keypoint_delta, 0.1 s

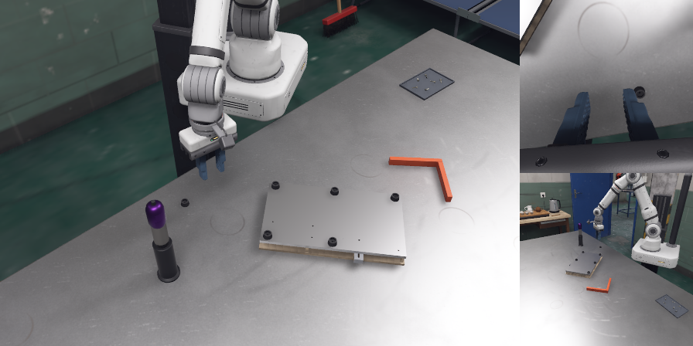R -102 765 778, 0 100 0, -82 0 -58, 33. Base. Camera 1651, 0 71 71, 100 0 0

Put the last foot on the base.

R459524507502500497498500504 B500500500
